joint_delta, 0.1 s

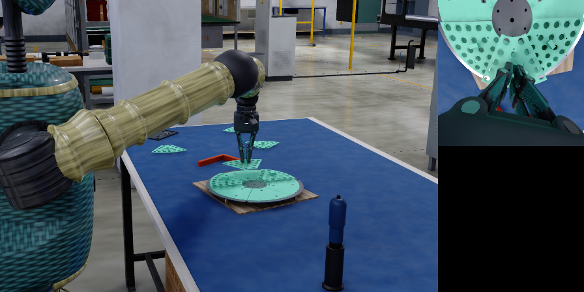R joints 109 -16 66 63 -60 -75 -2, 727 378 90, -1 -1 -100, -95 30 0, 7. Torso joints 506. Base. Camera 107 -1346 646, 28 92 -27, 96 -29 0

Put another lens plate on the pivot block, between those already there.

R492490492490497509497493 B500500500
